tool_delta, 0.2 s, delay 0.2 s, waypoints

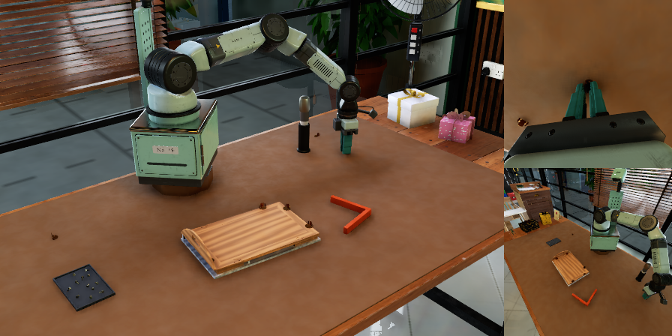R 310 860 1850, 0 100 0, 17 0 -99, 13. Camera 875, -1 45 89, 100 2 0

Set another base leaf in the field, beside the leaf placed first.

R500499501500500500490
